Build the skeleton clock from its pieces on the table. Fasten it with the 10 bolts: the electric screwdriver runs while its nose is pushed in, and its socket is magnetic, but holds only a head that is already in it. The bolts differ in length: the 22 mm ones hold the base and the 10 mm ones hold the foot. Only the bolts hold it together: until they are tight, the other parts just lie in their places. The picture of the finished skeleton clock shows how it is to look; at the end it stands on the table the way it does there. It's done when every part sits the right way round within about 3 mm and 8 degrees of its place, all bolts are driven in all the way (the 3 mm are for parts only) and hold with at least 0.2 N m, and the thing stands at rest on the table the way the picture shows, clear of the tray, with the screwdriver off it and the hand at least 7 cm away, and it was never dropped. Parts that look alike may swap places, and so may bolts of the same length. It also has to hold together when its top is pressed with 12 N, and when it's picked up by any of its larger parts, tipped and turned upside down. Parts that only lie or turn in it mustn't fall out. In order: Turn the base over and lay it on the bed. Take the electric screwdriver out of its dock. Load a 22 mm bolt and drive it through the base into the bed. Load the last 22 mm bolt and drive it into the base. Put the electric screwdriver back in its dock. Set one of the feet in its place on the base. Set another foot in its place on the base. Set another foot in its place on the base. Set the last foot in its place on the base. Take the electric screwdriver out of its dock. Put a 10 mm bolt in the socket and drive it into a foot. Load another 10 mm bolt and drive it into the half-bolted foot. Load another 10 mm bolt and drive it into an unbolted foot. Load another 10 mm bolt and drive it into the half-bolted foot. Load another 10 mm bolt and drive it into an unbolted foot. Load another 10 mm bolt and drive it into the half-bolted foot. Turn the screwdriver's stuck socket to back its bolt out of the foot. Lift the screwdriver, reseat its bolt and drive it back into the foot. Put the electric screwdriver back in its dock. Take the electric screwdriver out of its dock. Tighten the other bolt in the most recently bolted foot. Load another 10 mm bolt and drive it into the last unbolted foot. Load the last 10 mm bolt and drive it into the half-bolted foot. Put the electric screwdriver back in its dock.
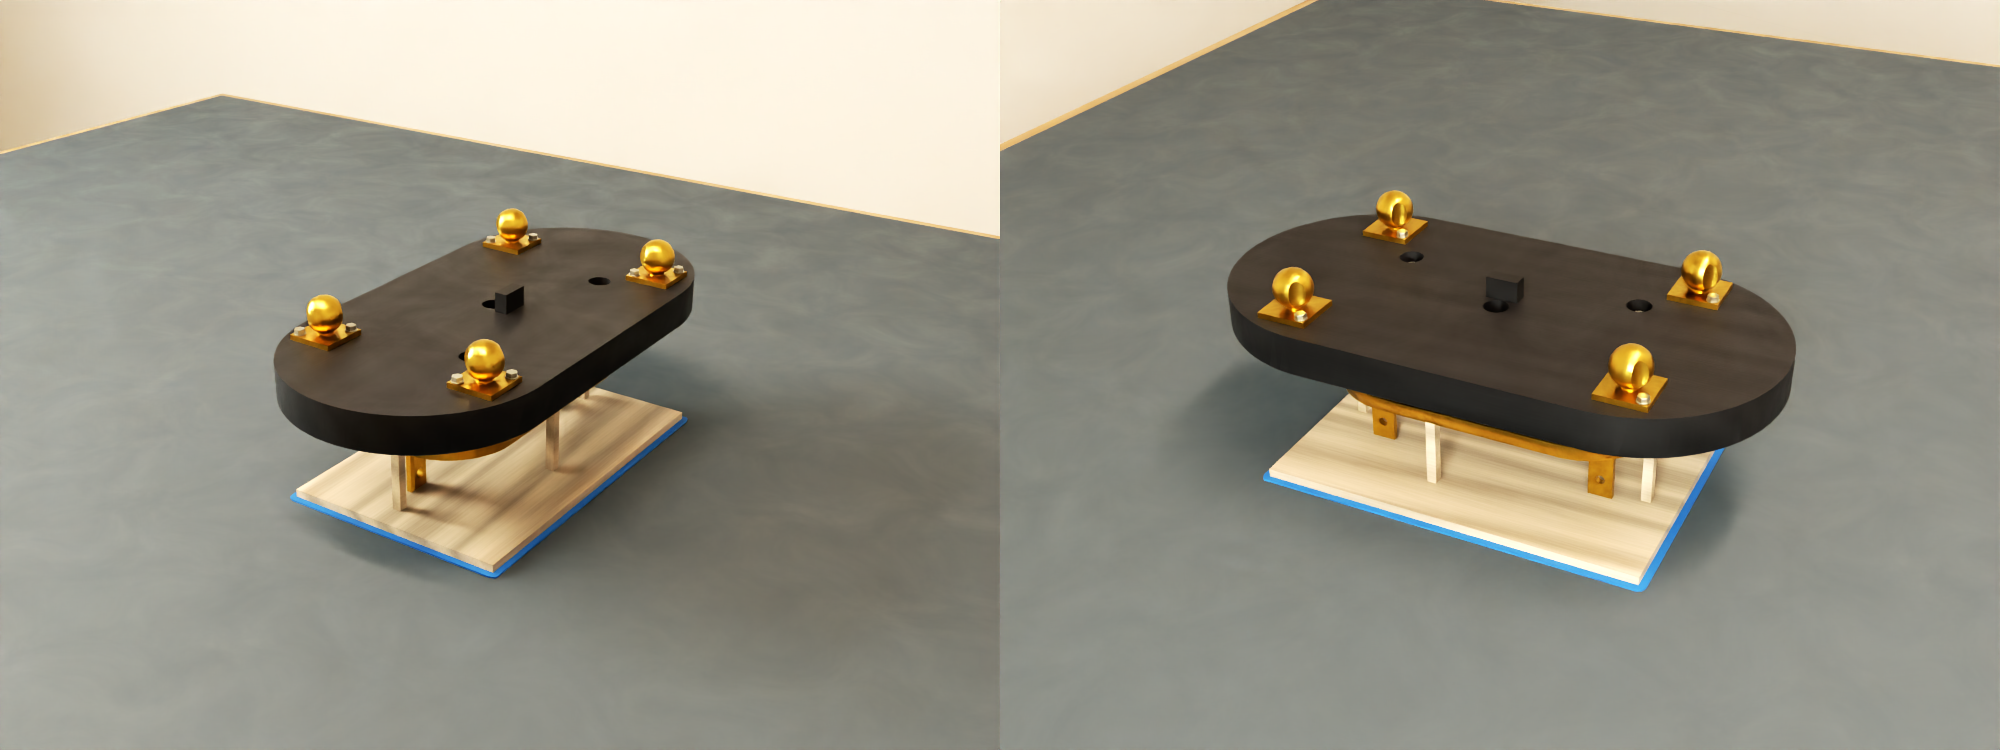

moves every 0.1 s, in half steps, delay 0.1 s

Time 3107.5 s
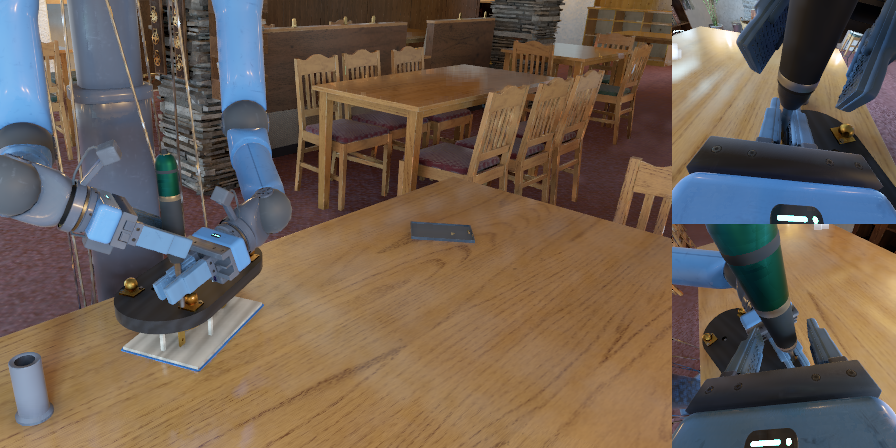C523 R448589454580547538545494411062e371571506 L442606446442527423421507562014e457571566

L504502499500480502500
L504502499500480502500
L504502499500482502500
L504500499500482502500
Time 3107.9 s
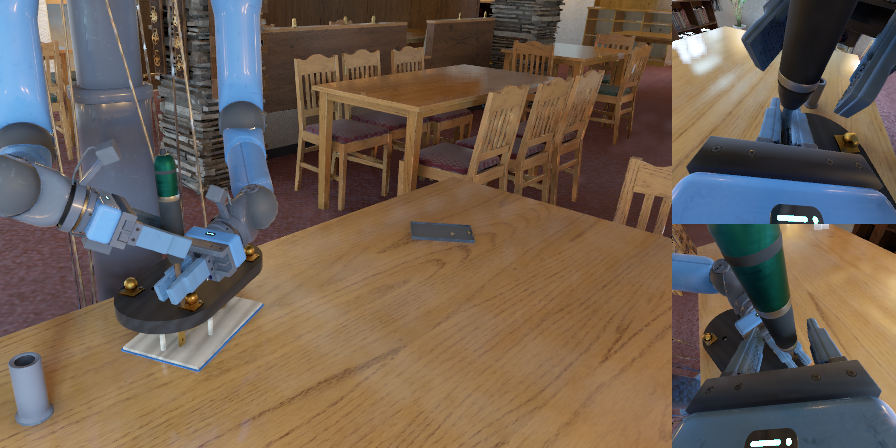C523 R447589454580547538545494411062e371571506 L443606445454527415413507549014e455572571

L504500501500484502500
hold
hold
hold
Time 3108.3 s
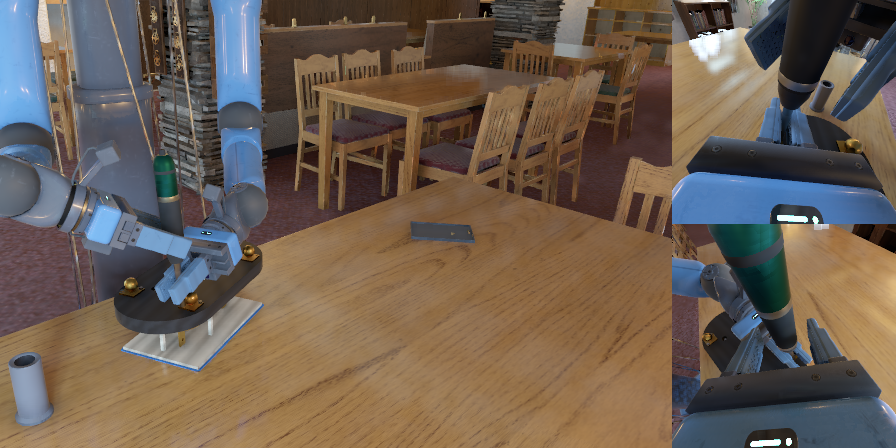C523 R447589454580547538545494411062e371571506 L443606445462526412409507541014e453573574

hold
hold
hold
L500500502502500502514
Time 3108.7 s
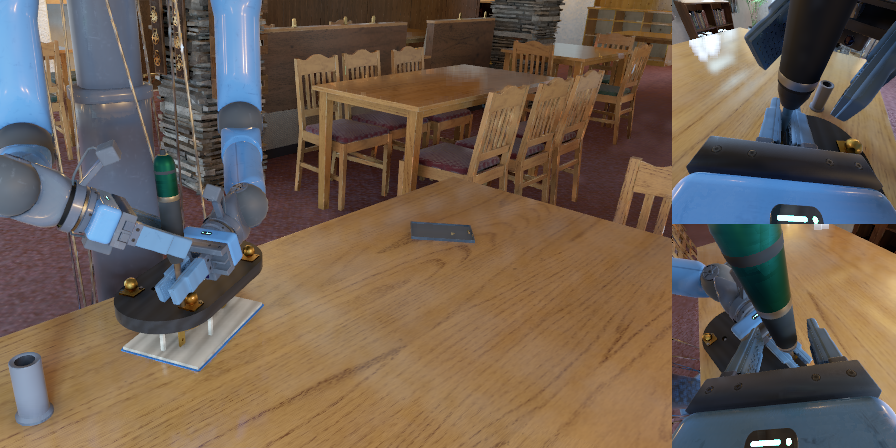C523 R447589454580547538545494411062e371571506 L443606445462526411409507541014e453573574

L500500502502500502510
hold
L500500502
hold
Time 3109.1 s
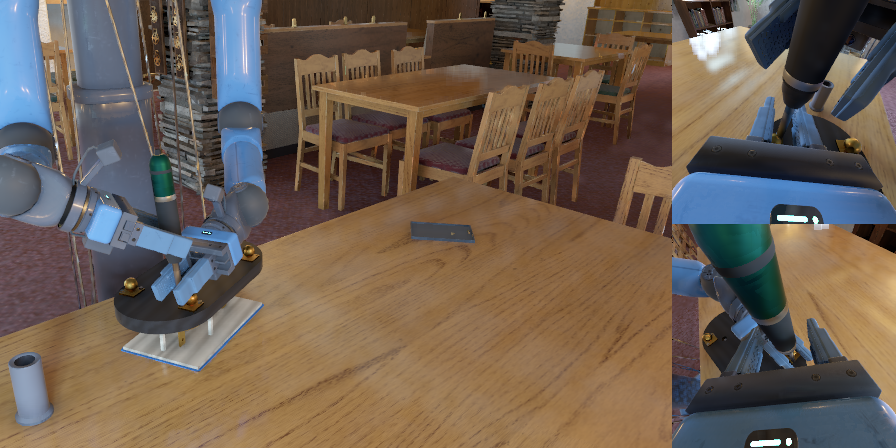C523 R448589454580547538545494411062e371571506 L443606445461527412409506541024e453573574

hold
R500500498502500498500 L498500500500502500500
L496500501502514498500
R500500498502500498500 L494500503502526498500
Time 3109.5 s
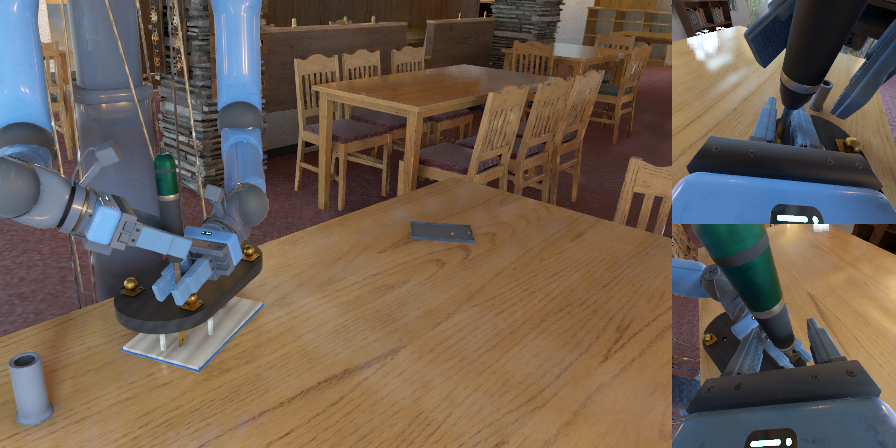C523 R447589454580546538545494411062e371571506 L443606446460527413410506543024e453573574

R498498498502500498500 L492498503502532498500
R498498498502500498500 L493500505502532498500
L493500505502532498500
L493500505502532498500
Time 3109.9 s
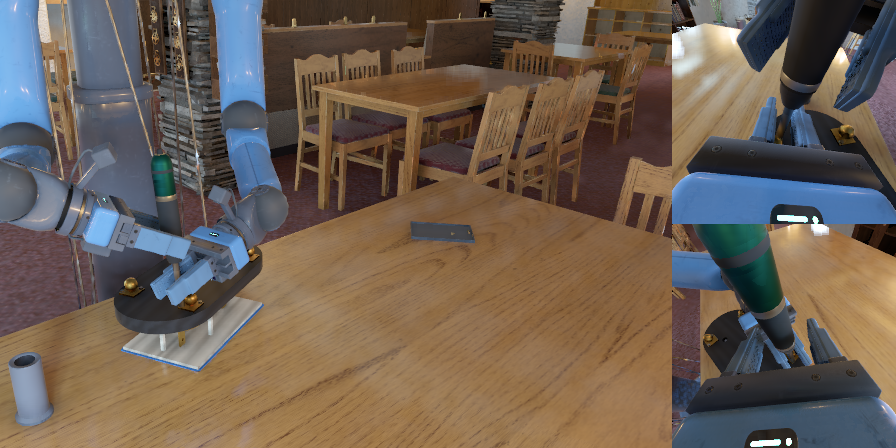C523 R447589454581544539545495411062e371571506 L441606446441529424423507563024e456571567

L493500505502532498500
L495500507504532497500
L495500507504532497500
L495500507502532498500
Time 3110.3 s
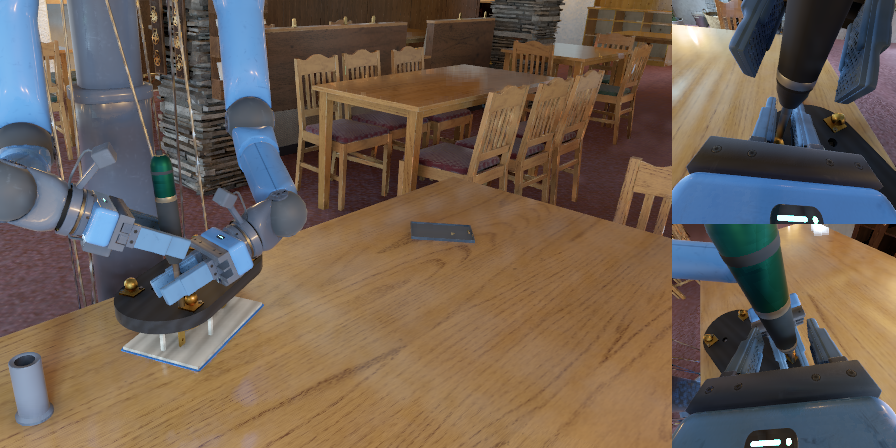C523 R447589454581544539545495411062e371571506 L440606448425531441440507580024e461568557

L495500509502532500500
L495500509504530499500
L497500505502518498500
hold
